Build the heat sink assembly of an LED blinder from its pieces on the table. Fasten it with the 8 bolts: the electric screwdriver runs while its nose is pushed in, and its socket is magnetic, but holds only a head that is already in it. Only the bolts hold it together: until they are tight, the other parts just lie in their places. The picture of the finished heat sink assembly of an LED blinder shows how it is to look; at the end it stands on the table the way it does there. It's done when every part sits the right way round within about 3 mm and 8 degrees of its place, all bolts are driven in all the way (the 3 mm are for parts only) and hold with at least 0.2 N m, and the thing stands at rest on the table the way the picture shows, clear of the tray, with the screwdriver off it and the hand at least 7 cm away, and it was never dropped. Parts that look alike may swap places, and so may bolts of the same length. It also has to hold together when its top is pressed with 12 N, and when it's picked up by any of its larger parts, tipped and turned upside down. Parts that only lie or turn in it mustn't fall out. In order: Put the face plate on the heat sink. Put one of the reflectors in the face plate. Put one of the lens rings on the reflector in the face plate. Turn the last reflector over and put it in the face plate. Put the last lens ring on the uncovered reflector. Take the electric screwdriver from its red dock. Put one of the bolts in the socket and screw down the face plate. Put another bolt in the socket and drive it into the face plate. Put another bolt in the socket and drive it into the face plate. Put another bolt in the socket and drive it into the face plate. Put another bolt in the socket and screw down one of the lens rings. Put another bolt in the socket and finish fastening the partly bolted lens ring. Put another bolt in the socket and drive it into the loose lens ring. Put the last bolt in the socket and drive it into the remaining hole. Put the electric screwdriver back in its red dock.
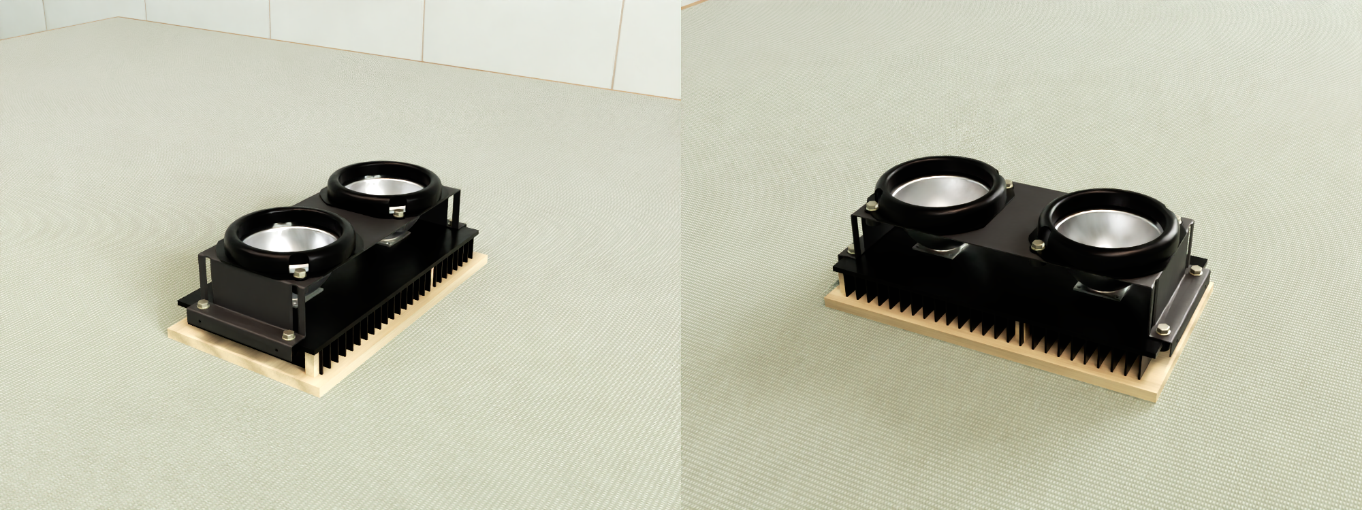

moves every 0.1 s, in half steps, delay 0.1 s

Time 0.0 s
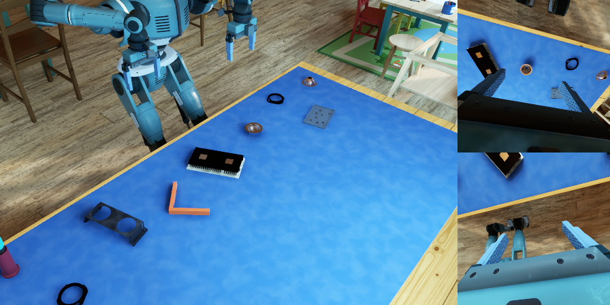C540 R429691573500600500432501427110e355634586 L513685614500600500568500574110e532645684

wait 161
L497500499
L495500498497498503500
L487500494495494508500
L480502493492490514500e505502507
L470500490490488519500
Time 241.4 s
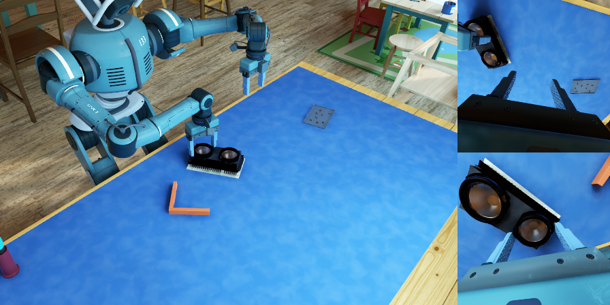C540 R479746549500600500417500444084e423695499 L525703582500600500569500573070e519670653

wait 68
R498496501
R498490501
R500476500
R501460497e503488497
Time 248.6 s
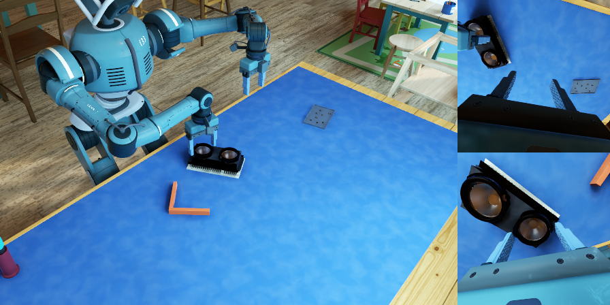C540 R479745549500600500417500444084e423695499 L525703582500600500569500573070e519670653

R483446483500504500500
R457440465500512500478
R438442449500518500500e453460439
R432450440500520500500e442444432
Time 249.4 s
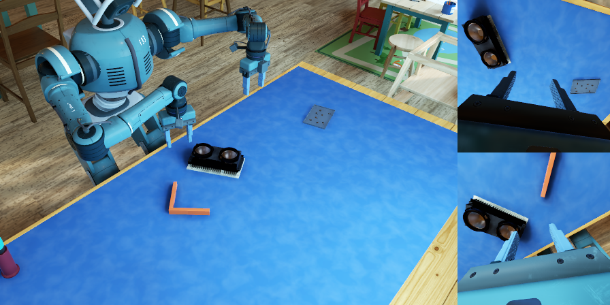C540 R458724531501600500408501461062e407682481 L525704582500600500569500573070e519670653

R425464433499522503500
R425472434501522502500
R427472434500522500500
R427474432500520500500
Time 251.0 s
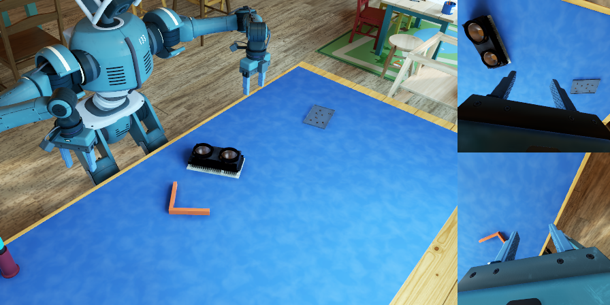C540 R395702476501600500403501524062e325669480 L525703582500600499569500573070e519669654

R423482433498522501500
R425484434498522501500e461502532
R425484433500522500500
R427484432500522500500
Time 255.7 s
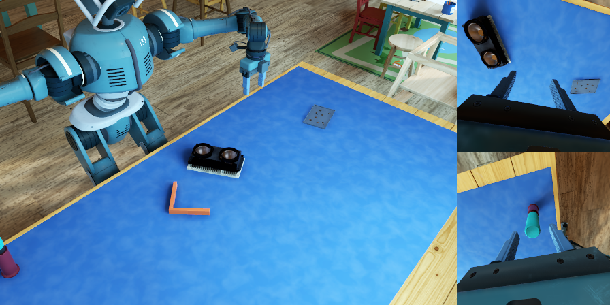C540 R345707432500600499426501568062e308668495 L525703582500600500569500573070e519670653

R504542500
R504544500
R504544499
R502544499
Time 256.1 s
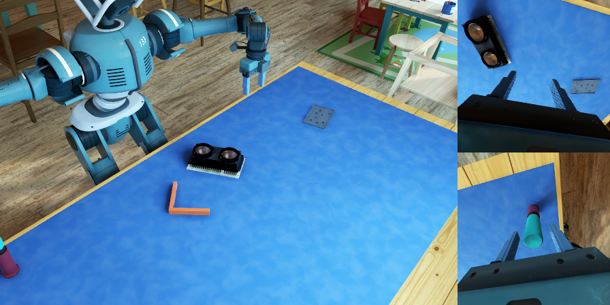C540 R346715432500600500426500568062e307668495 L525703582500600500569500573070e519670653

R501542502
R501540502
R500534500
R501524497
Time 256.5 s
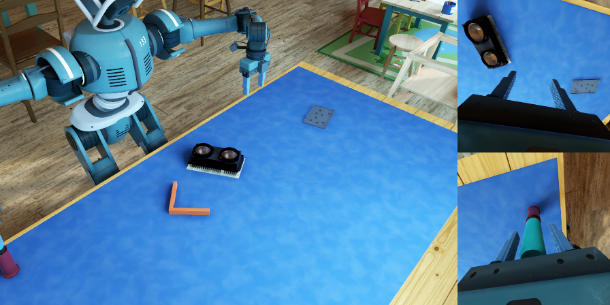C540 R347724432500600500426500568062e307668496 L525703582500600500569500573070e519670653

R499514498
hold
hold
hold
hold
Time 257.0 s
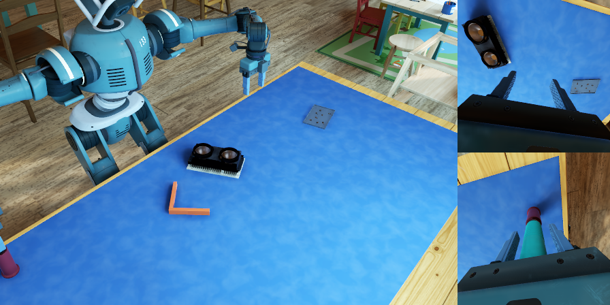C540 R347728432500600499426501568062e307668495 L525703582500600500569500573070e519670653

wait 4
R500500500500500500460
R500500500500500500460
R500500500500500500460
R500500500500500500460
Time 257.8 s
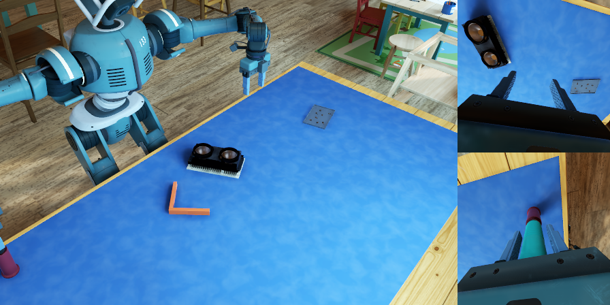C540 R347728432500600499426501568047e307668495 L525703582500600500569500573070e519670653

R500500500500500500460
R502500499500500500466
hold
hold
hold
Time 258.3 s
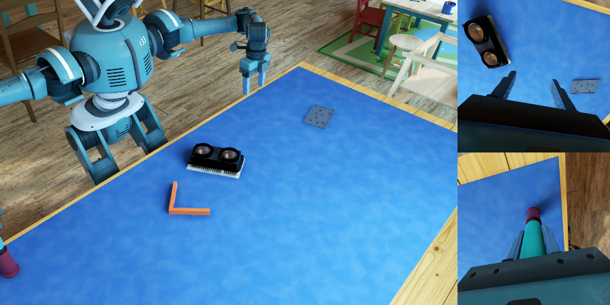C540 R346728432500600500426500568034e307668495 L525703582500600500569500573070e519670653

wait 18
R499496498
R499488498
R499470498e498506501
R498452501
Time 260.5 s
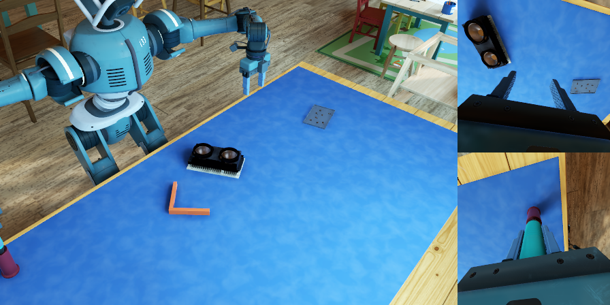C540 R347726431500600500426500568034e308668495 L525703582500600500569500573070e519670653

R496428501
R498408501
R503396503
R511394506
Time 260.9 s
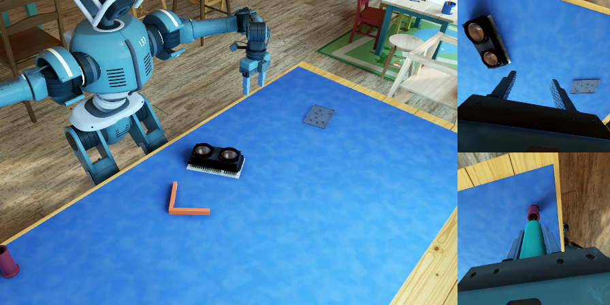C540 R346710431500600499426501568034e308668495 L525703582500600500569500573070e519670653

R533412519
R563440540
R583464554
R587476559
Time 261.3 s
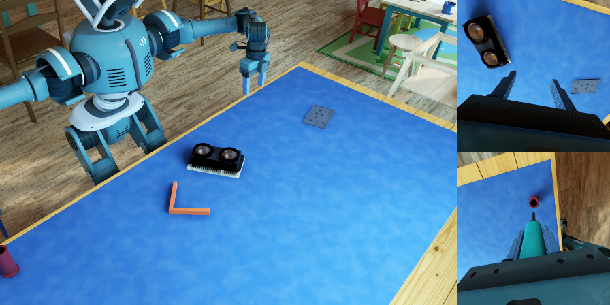C540 R353695436500600499426501568034e311669491 L525703582500600500569500573070e519670653

R588484561
R591490559e529498474
R591494559
R589496560
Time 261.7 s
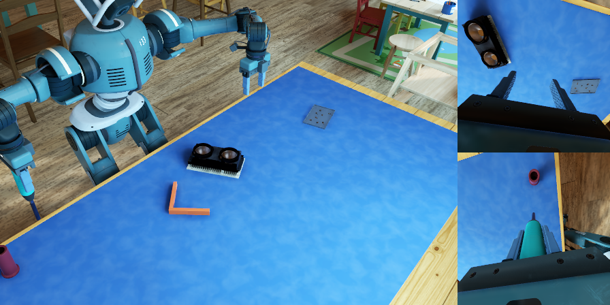C540 R374691449500600499426501568034e316669487 L525703582500600500569500573070e519670653

R588500561e543498468
R591502559 Le500500500
R591504557e559496464
R591504557 Le500506500
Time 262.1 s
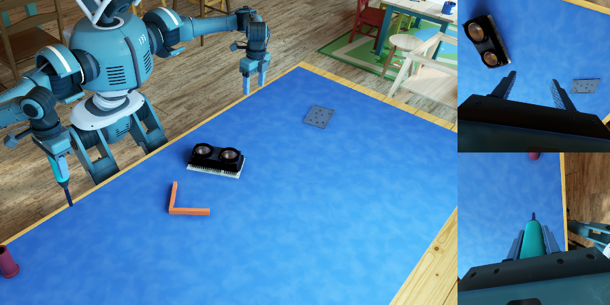C540 R390691460500600499426501568034e326669480 L525703582500600499569500573070e519669654

R591502559e571490468
R589504560e573482472 Le501506497
R588502561e572468476
R586504561e575466482 Le501510497
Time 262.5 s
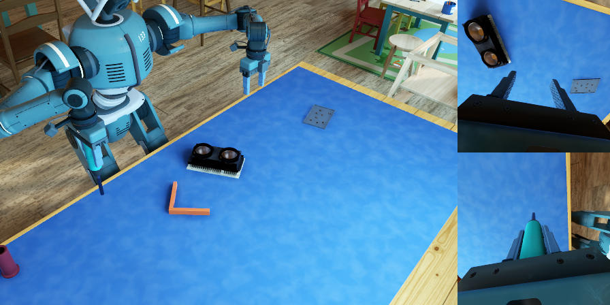C540 R411693474500600499426500568034e341667473 L525703582500600500569500573070e519669654

R588504561e579464487
R585506559 Le501506497
R587504559
R587506559
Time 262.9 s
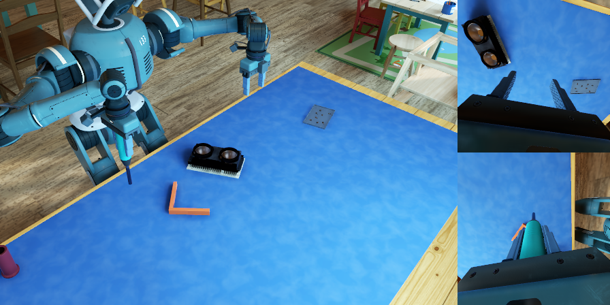C540 R430694487500600499426500568034e358661469 L525703582500600500569500573070e519671653

R584512556
R574510549
R555508537
R537504524
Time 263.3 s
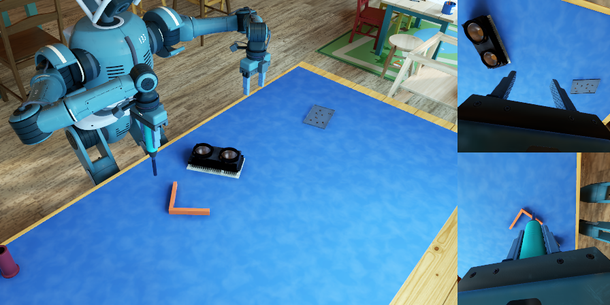C540 R445696497500600499426500568034e377659470 L525703582500600500569500573070e519670653

R520502514
hold
hold
hold
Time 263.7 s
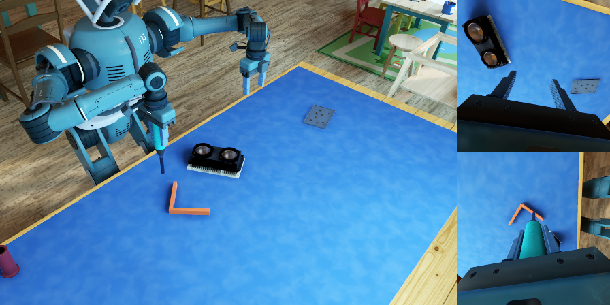C540 R450697500500600499426500568034e383659471 L525703582500600500569500573070e519670653

hold
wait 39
B500502500
B500507500
B500513500
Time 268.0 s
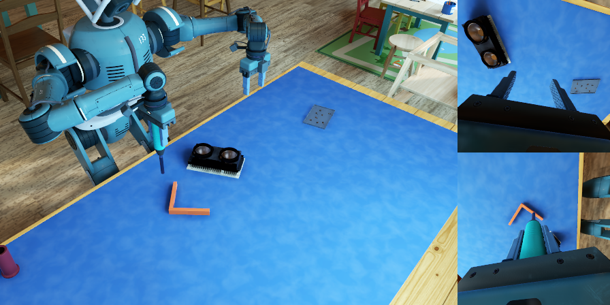C540 R450697500500600500426500568034e383659471 L525703582500600500569500573070e519670654

B500519500
B500525500
B500530500
B500533500
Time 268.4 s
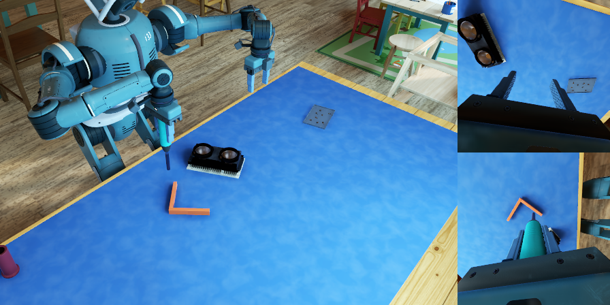C540 R455697505500600500426500568034e388659476 L530703587500600500569500573070e524670659

B500535500
B500536501
B499536501
B499535500
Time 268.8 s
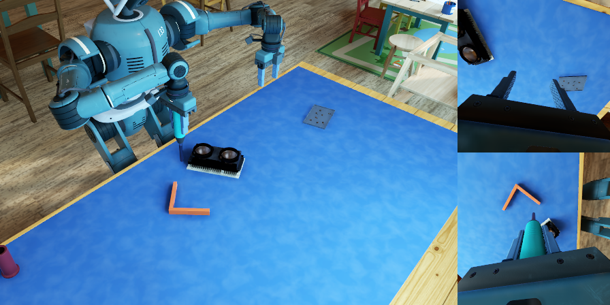C540 R465697516500600500426500568034e398659487 L540703598500600500569500573070e534670669

B500532500
B500529500
B500524500
B500519500
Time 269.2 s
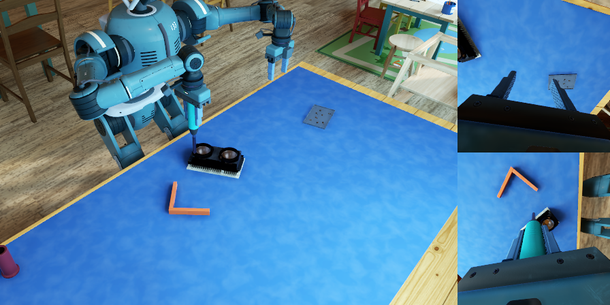C540 R475697526500600499426500568034e408659497 L549703608500600500569500573070e544670680

B500513500
B500507500
hold
hold
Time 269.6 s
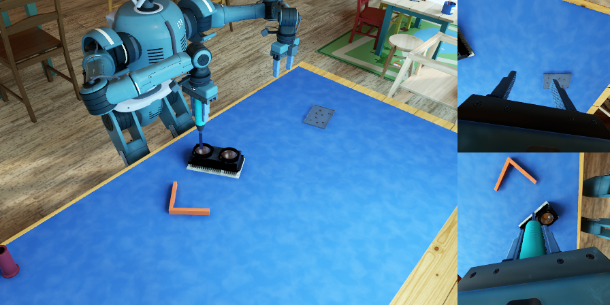C540 R479697531500600499426500568034e412659501 L554703613500600499569500573070e548670684

hold
hold
hold
hold
hold
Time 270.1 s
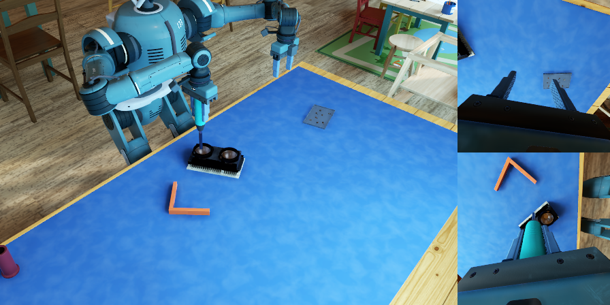C540 R479697531500600500426500568034e412659501 L553703612500600500569500573070e548670684

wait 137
L500500500500500500460
L507504502500498500460
L516508502500498500460
L534518504500496500460
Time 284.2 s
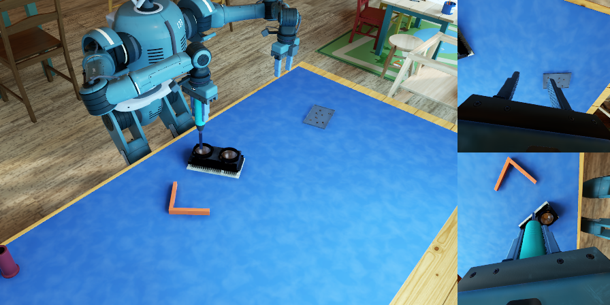C540 R479697531500600500426500568034e412659501 L554704613500600500568500573053e548670684

L549528505500492500461
L567538506500490500500
L578546508500490500500
L582550507500488500500
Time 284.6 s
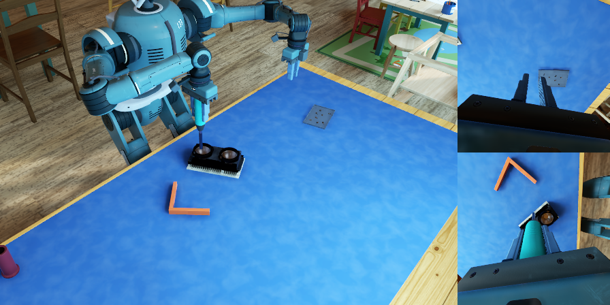C540 R479697531500600499426500568034e412659501 L566710614500600500564500577017e548671684

L582550507499488498500
L581552505499488498500
L581554503499488498500
L579556504502490499500
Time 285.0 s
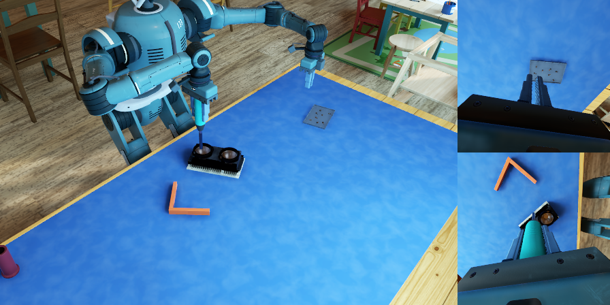C540 R479697531500600499426501568034e412659501 L583721615500600500557500582008e548675682

L574558504500490500500
L571562505499490498500
L567566506499490498500
L560566507501490497500
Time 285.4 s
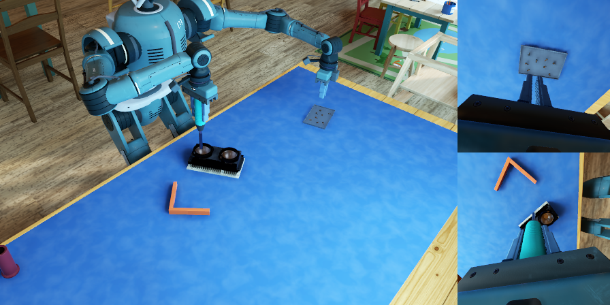C540 R479697531500600499426500568034e412659501 L598734616500600500551500586008e550678674

L552568506499492498500
L536560503499496498500e502516465
L520550501
L508534499
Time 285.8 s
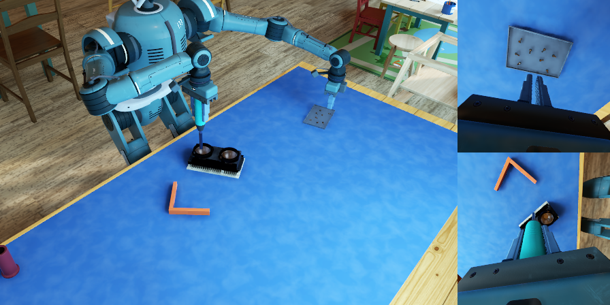C540 R479697531500600499426500568034e412659501 L608747618500600500546500589008e550683666

L502522499
L501510502
hold
hold
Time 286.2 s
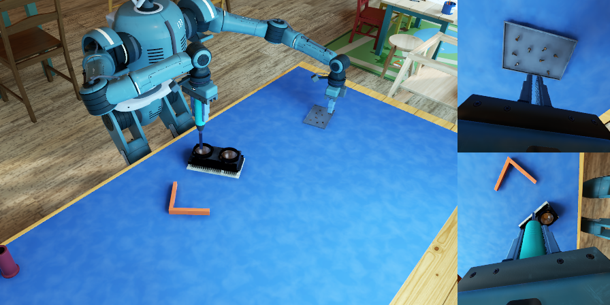C540 R479697531500600499426500568034e412659501 L608751618500600500547500589008e550685664

hold
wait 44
L496500500500500500503
L487500499500502500500
L474502499500506500500
